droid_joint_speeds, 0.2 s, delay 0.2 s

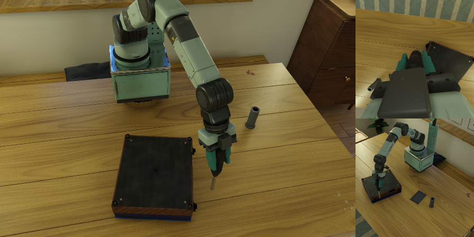R joints -15 45 4 71 -1 46 0, 631 169 286, 28 12 -95, 30 -95 -3, 38. Camera 1063 -76 973, -66 17 -73, 20 98 5

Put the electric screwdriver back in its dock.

[-0.30, -0.13, 0.06, 0.22, -0.07, -0.09, 0.08, 1.00]
